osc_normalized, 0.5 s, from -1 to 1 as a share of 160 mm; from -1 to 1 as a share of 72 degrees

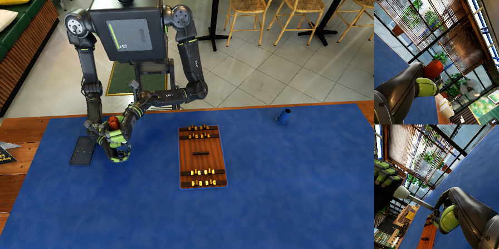R 538 -7 125, 7 100 7, 100 -7 -1, 0, tips 18 39 106, 20 51 108, 7 45 63, -10 42 57, -22 41 52. L 556 -66 302, 44 -89 9, -88 -45 -13, 0, tips 35 -64 102, 20 -37 68, 6 -36 68, -9 -32 64, -22 -30 62. Base. Camera 860 225 824, -53 0 -85, 4 100 -2

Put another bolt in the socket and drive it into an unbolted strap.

[0.000, 0.000, 0.000, 0.000, 0.000, 0.000, 1.00, 0.000, 0.000, 0.000, 0.000, 0.000, 0.000, 0.000, 0.000, 0.000, 0.000, 0.000, 0.000, 0.000, 0.000, 0.000, -0.025, -0.005, -0.003, 0.002, -0.004, -0.060, 1.00, 0.000, 0.000, 0.000, 0.000, 0.000, 0.000, 0.000, 0.000, 0.000, 0.000, 0.000, 0.000, 0.000, 0.000, 0.000, 0.000, 0.000, 0.000]
